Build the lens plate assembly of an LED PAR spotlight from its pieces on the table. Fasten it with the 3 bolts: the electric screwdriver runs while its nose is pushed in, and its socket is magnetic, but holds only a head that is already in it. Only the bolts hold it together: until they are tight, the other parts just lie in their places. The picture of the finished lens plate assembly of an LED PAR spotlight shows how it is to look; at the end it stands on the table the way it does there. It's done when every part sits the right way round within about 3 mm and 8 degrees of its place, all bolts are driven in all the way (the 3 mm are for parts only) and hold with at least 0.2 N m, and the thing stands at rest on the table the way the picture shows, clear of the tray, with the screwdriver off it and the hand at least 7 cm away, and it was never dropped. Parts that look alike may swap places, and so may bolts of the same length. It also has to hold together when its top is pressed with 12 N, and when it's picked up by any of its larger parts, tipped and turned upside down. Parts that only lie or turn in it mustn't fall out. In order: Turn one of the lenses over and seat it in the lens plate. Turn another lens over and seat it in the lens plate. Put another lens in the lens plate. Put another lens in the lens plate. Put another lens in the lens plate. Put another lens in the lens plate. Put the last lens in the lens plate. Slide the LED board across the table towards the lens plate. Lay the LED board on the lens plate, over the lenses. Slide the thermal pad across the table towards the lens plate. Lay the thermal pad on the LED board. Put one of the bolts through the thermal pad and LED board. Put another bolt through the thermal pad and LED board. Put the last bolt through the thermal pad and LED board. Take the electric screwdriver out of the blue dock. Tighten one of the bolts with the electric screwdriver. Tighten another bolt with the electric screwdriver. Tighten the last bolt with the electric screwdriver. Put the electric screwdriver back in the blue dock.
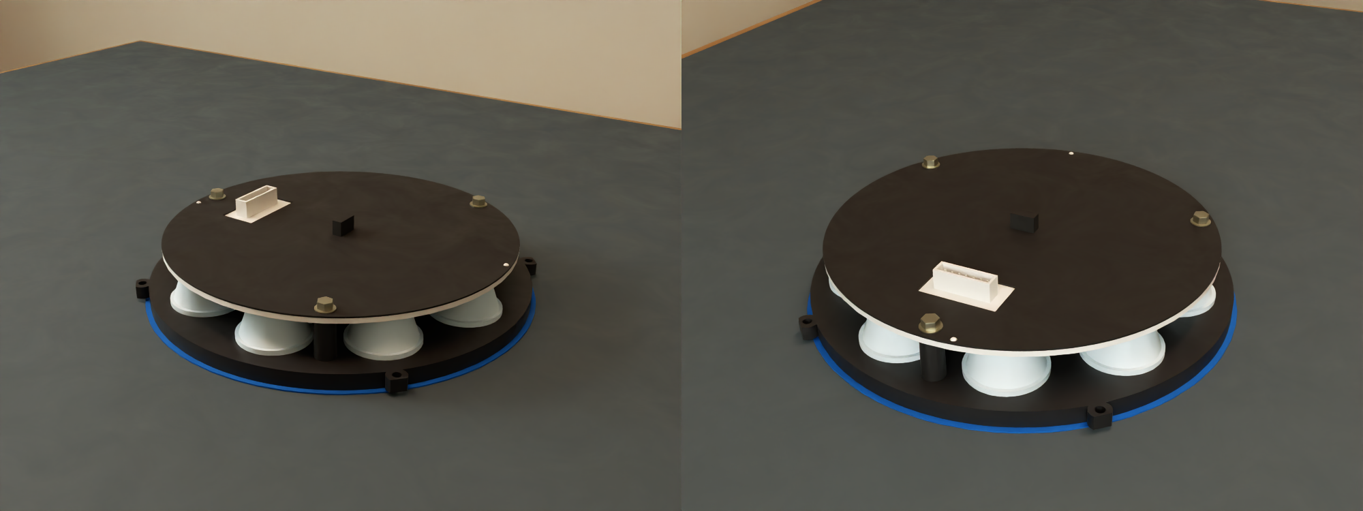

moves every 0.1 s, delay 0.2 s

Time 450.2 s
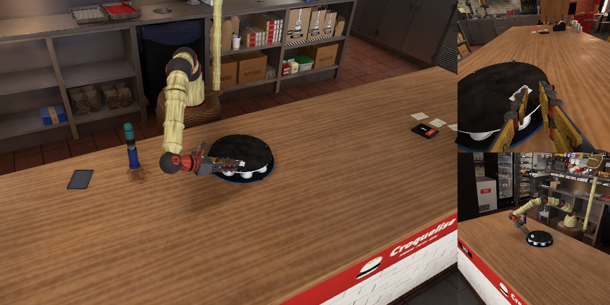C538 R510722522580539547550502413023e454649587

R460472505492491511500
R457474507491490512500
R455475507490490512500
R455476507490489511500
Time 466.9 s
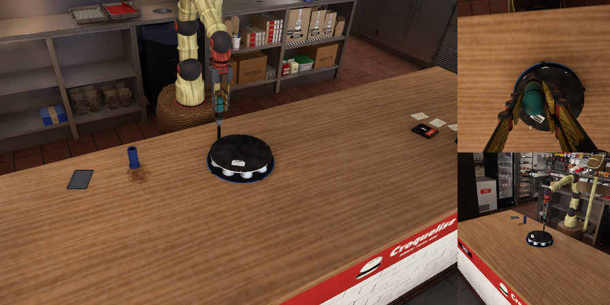C538 R498688575500600499590501544035e461590670

R502501500
R502501501
R501501502
R499501503
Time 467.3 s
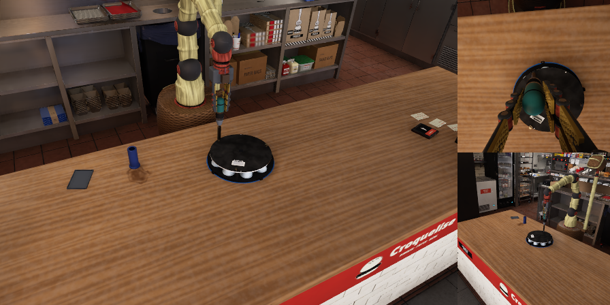C538 R499688575499600500590501545035e462590669

hold
R497502502
R497503501
R498504501
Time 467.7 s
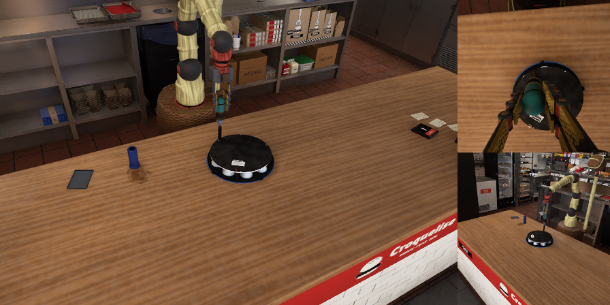C538 R499688576500600498590501545035e461590670

R498504501
R499504502
R499504501
R498504501
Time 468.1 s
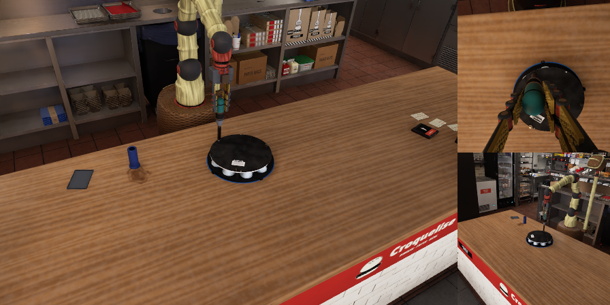C538 R499689576500600499589501545035e461590670

R498504501
hold
R499504501
hold
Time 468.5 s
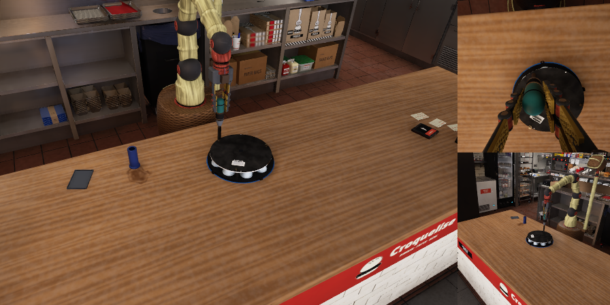C538 R498689576500600499590501545035e461590670

hold
hold
hold
R499503502
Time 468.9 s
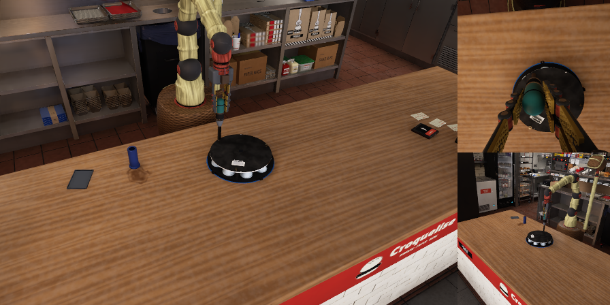C538 R499689576500600499590501545035e461590670

R499504502
hold
R499501501
hold
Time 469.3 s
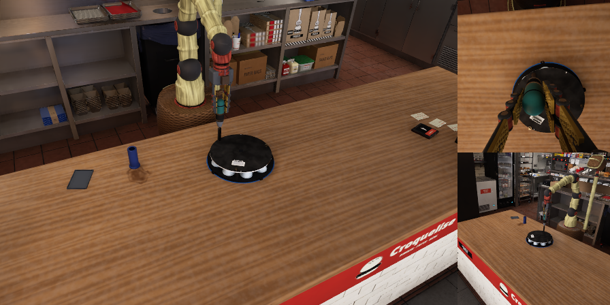C538 R499690576500600499590501545035e461590670

hold
hold
R498501501
R498502501
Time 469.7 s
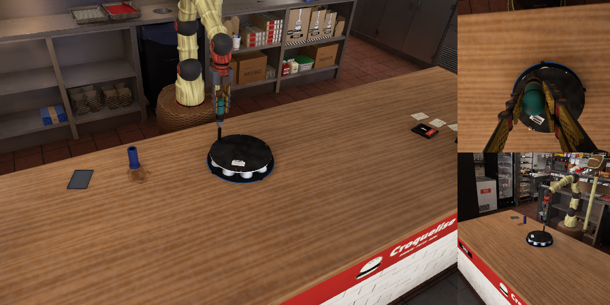C538 R499691576500600499590501545035e461590670

hold
R499502501
hold
hold
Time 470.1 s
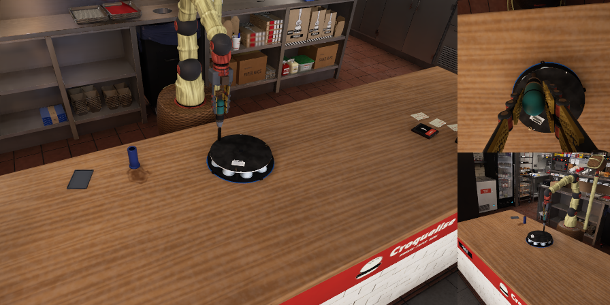C538 R499691576500600499590501544035e461590670

R499501500
hold
R499502501
R499502501
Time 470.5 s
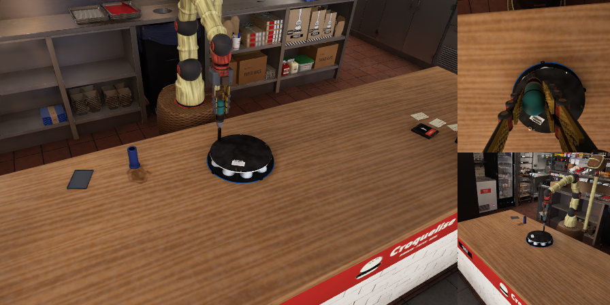C538 R499691575500600499590501545035e462590669

hold
R499502501
hold
hold
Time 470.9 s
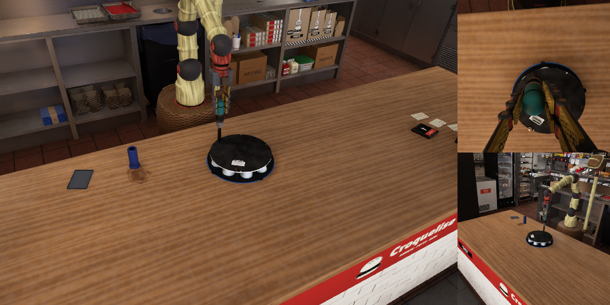C538 R499691576500600499589501545035e462590669

hold
R499502501
hold
hold
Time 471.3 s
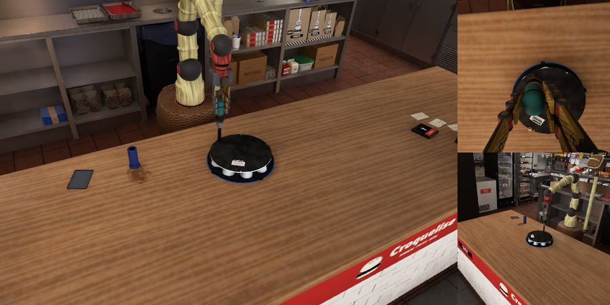C538 R499692576500600499590501545035e462590669

R498502500
hold
hold
hold
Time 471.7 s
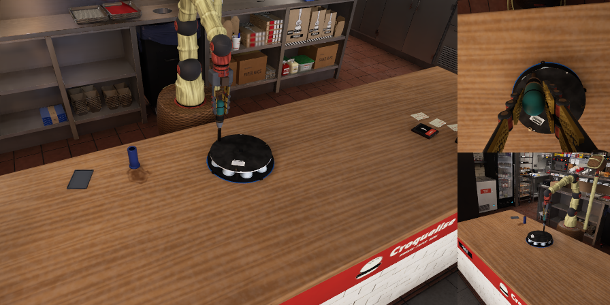C538 R498692575500600499590500544035e462590669

hold
hold
hold
hold
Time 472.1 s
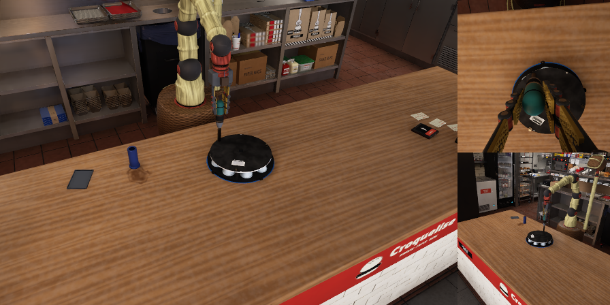C538 R498692575500600499590500544035e462590669

hold
hold
hold
hold
hold
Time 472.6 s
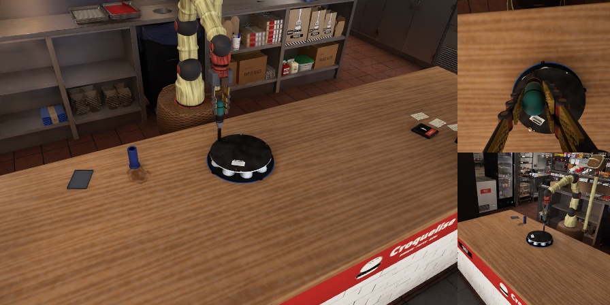C538 R498692575500600499590500544035e462590669

hold
hold
hold
hold
